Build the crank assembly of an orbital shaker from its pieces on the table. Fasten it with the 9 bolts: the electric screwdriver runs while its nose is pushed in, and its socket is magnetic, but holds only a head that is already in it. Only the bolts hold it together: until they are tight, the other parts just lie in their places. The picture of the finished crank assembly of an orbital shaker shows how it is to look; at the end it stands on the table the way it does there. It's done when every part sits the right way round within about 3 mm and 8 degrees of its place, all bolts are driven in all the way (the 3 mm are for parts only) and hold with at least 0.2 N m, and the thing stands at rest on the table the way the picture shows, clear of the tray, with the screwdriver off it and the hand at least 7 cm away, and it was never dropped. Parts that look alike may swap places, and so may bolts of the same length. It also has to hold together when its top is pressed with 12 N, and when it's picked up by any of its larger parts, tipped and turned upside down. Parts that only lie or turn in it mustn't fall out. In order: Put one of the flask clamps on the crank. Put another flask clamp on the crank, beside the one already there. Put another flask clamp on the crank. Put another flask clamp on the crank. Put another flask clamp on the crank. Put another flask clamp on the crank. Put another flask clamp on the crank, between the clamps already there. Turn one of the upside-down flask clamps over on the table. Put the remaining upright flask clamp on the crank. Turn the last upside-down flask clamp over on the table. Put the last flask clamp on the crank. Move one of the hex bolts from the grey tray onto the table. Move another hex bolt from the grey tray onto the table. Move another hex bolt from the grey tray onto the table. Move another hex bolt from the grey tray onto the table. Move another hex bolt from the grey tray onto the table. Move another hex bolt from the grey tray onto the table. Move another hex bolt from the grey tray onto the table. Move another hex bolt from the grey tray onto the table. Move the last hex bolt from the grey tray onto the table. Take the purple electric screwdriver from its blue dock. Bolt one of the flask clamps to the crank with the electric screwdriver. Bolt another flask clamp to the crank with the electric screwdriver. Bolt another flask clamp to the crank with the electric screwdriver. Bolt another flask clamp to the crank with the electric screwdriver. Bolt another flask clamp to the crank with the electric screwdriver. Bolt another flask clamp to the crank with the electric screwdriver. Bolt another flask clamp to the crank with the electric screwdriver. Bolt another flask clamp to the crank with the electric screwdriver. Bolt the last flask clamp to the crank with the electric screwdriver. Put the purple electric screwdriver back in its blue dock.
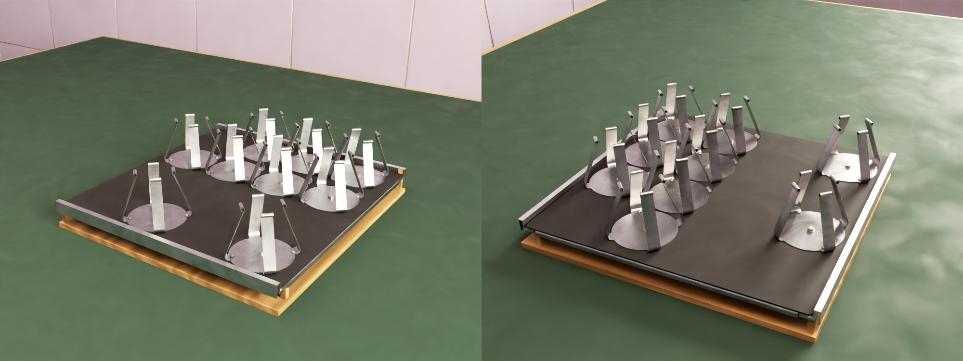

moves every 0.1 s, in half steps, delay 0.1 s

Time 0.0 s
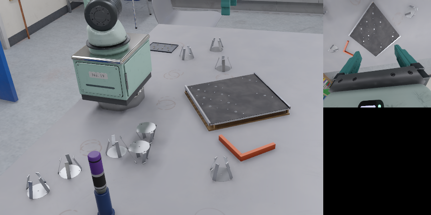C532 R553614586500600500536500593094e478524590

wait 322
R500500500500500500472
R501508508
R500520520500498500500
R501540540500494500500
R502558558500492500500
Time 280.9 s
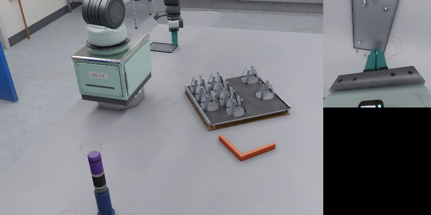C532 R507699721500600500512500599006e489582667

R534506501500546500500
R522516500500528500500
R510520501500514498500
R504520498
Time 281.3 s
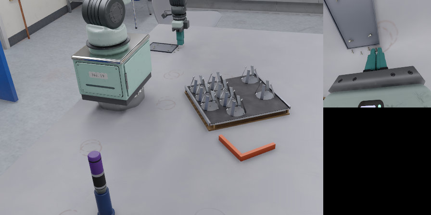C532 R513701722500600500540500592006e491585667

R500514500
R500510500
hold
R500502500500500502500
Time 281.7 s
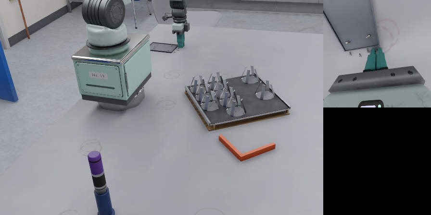C532 R514704722500600500541500591006e491588668

hold
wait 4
R500500500500500500515
R500500500500500500505
hold
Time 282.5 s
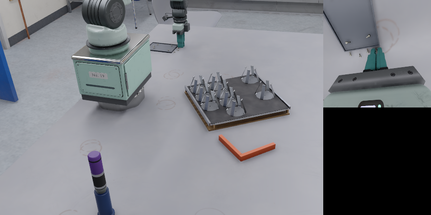C532 R514704722500600500541500591006e491588668

hold
hold
R500492498
R500478498500498500513
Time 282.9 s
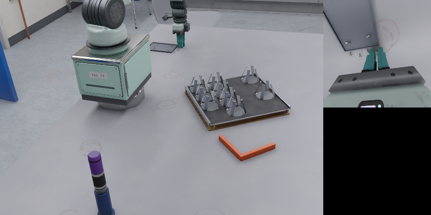C532 R514704722500600500541500591011e491588668

R498472498500488500500
R492476497500476500500
R483486491500458500500
R477492486500442500500
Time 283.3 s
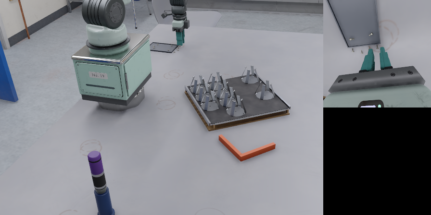C532 R513699721500600500533500594024e491584667

R473494484500432500500
R471496484500426500500
R471496484500424500500
R473496482500426500500
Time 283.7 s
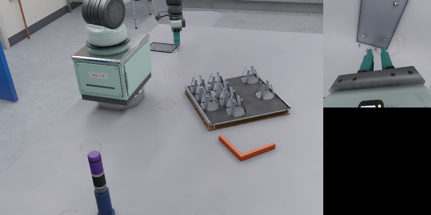C532 R508698718500600500488500599024e492580664

R471496482500424500500
R473496482500424500500
R473498484500430500500
R477498484500436500500
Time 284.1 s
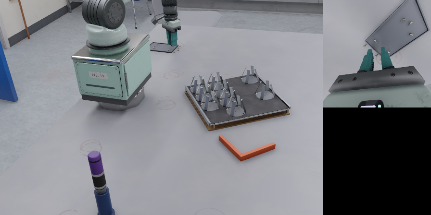C532 R502697715500600500439500579024e494577662

R481500487498450500500
R487500493498466500500
R492500497500482500500
R496498498500492500500
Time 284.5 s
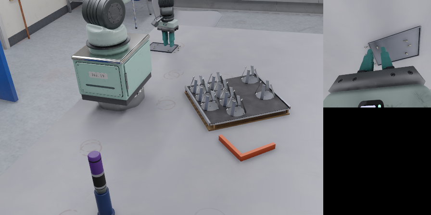C532 R498697712500600500414500552024e495575660

hold
R500500500
hold
hold
hold
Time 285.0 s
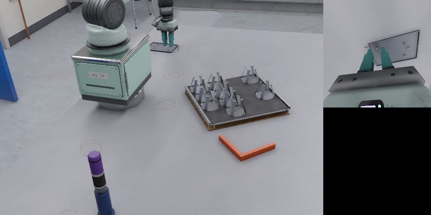C532 R497697712500600500413500549024e495575660

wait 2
R500504500500500500487
R500514500
R500522500
R500524500
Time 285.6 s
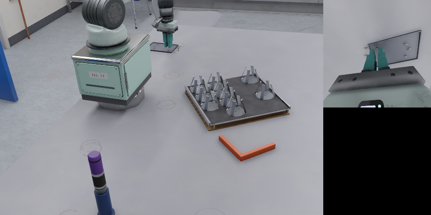C532 R497699712500600500413500549011e495576661

R500518500
R500514500
R500510500
R500508500
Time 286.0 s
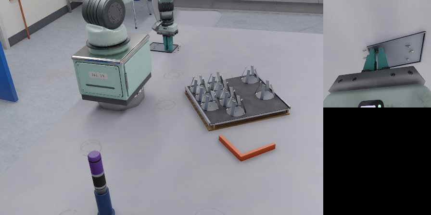C532 R497702712500600500413500549011e495579662

hold
R500502498
R500502498500502500489
hold
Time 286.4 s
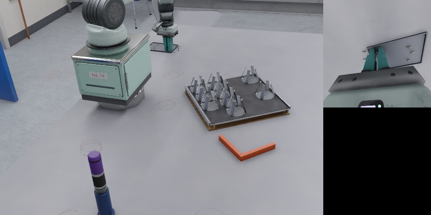C532 R497703712500600500413500549011e495580662

hold
hold
R500498500
R500490500
R500482500
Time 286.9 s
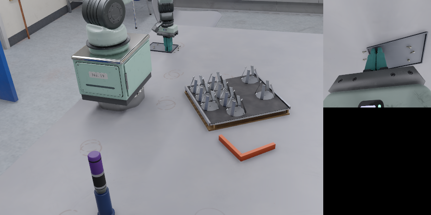C532 R497703712500600500413500549006e495579662

R500480500
R500482502
hold
hold
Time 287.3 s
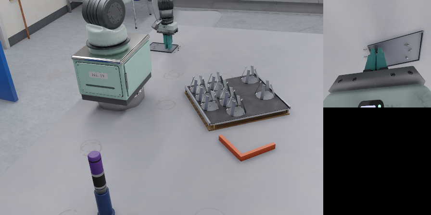C532 R497700712500600500413500549006e495577661

hold
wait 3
R502500500500494500500
R506498500500484500500
R510498503500472500500
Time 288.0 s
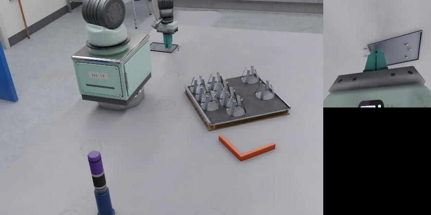C532 R498699712500600500412500547006e495577661

R519498507500454500500
R525500508500440500500
R531500510500430500500e540528477
R529502510500428500500
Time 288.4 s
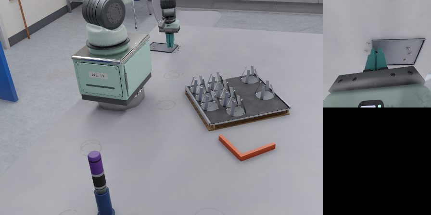C532 R501699713500600500401500514006e501581658

R531500510500426500500
R529500510502424500500
R531498508502426500500
R529500508500426500500
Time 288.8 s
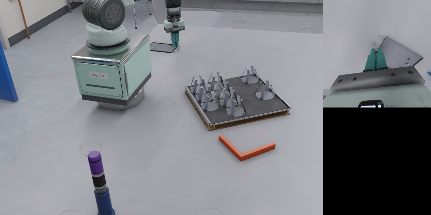C532 R507699715500600500405500468006e506585655

R531500508500424500500
R527502508500428500500
R525502506500436500500
R521506506500446498500
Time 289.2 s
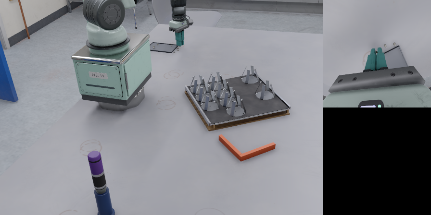C532 R513699717500600500438500421006e511592652

R514514503500464500500
R508518501500478500500
R502518502
R500516502
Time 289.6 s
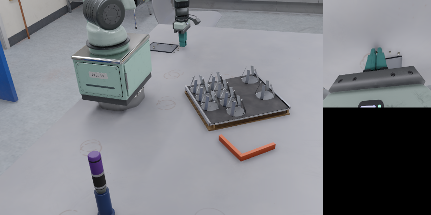C532 R516701717500600500458500409006e512595651

R500512500
R500506500
hold
hold
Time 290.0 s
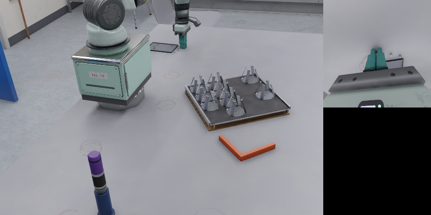C532 R516704718500600500459500409006e512597652

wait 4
R500500500500498500514
R500500500500498500505
R500500500500500500500
hold
hold
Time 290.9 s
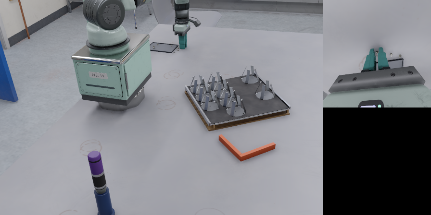C532 R516704718500600500459500409011e512597652

R500492500
R498480500500502500513
R494472500500510500500
R488474503500522500500
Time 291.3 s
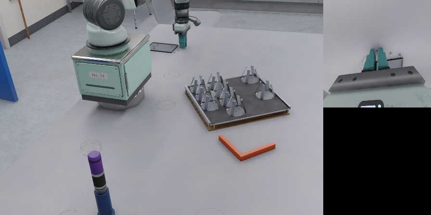C532 R516701718500600500458500409011e512594651

R481484508500540500500
R477492510500556500500
R471496510500564500500e481488517
R471496512500570500500
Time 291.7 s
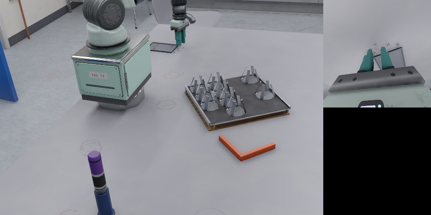C532 R512698719500600500432500426024e509590654

R469496514500574500500
R469496514500574500500
R471496512500568500500
R475496510500560500500
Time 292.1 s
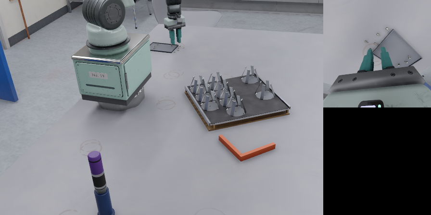C532 R506698721500600500407500463024e504588658

R479498508500548500500
R486498505500532500500
R494498502500518500500
hold
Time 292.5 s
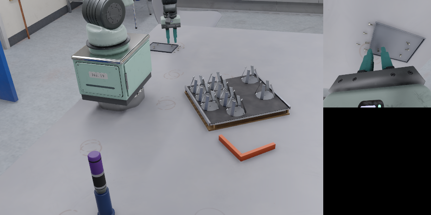C532 R502697723500600500400500497024e500585661

hold
hold
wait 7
R500500502500500500487
R500508500500496500500
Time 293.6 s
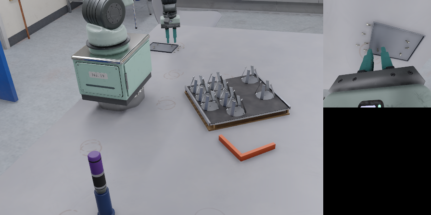C532 R502697723500600500400500500024e499585661

R498518498500494500500
R500522496500494500500
R500522498500496500500
R502518500
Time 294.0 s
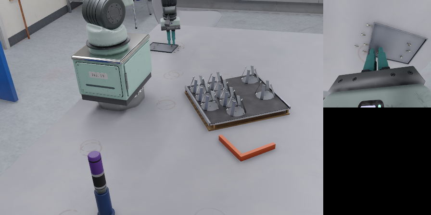C532 R502701723500600500400500497011e500588662

R500514502500498500500
R500508502
R498508500
hold
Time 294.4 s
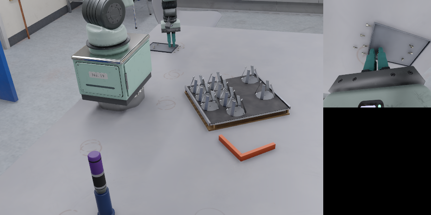C532 R502703723500600500400500496011e500590662

hold
R500500500500500500489
hold
hold
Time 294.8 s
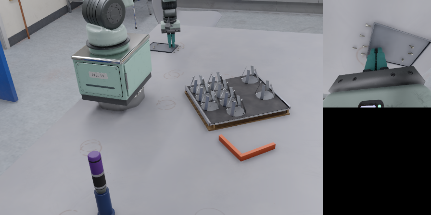C532 R501703723500600500400500496006e500590662

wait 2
R500494500
R500484500
R500478500
R500480500
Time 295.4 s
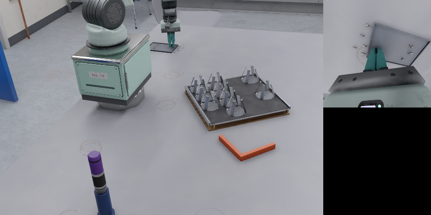C532 R501702723500600500400500496006e500589662

R500488500
hold
hold
hold
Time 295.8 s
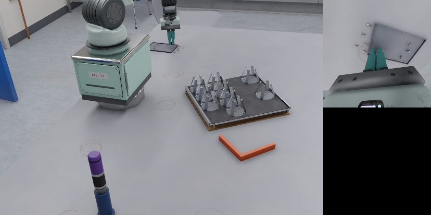C532 R501699723500600500400500496006e500587661

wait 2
R500500500500502500500
R504500498500510500500
R508500495500524500500
R513500493500542500500
R519500488500558500500
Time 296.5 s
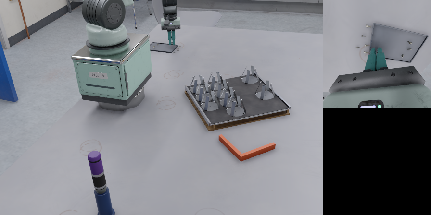C532 R502699722500600500400500508006e499586661

R523498486500568500500
R525500484500576500500e502490494
R525500486500576500500
R527500484500580500500
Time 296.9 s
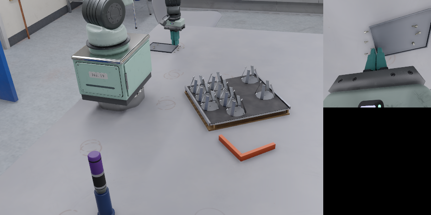C532 R508699719500600500420500560006e499584661

R525498486500578500500
R525500486500578500500
R525500486500576500500
R525500486500578500500
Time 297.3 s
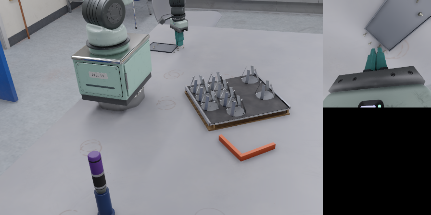C532 R512699717500600500457500590006e498583661

R525500486500578500500
R525500486500578500500
R523500486500570500500
R519502486500564498500
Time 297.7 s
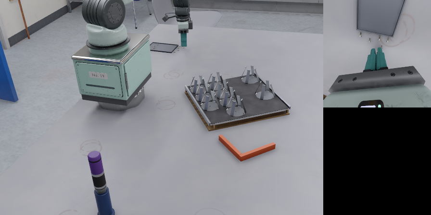C532 R518699713499600500516500599006e497581662

R515508491500548498500
R510516495500532500500
R504518498
R502518498500504500500
